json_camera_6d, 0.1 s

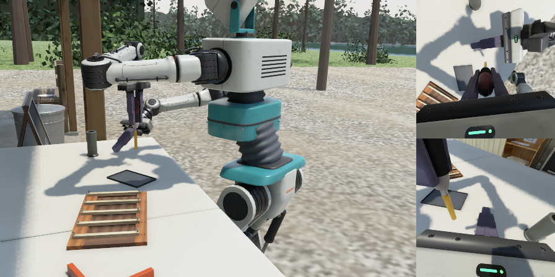R -355 38 1495, -45 67 -59, -86 -14 49, 0. L -273 -68 1452, -2 96 26, 51 -22 83, 30. Base. Camera 1257, 2 -97 -26
{"right": {"position": [-0.355, 0.038, 1.495], "rotation": [-0.244, -0.731, -0.638, -0.857, -0.145, 0.494], "gripper": 0.000}, "left": {"position": [-0.273, -0.068, 1.452], "rotation": [-0.858, -0.150, 0.491, 0.514, -0.218, 0.830], "gripper": 0.030}, "base": [0.000, 0.000, 0.000]}

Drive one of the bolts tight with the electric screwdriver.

{"right": {"position": [-0.357, 0.042, 1.480], "rotation": [-0.233, -0.729, -0.644, -0.871, -0.138, 0.471], "gripper": 0.000}, "left": {"position": [-0.274, -0.066, 1.439], "rotation": [-0.874, -0.143, 0.465, 0.486, -0.222, 0.845], "gripper": 0.000}, "base": [0.000, 0.000, 0.041]}
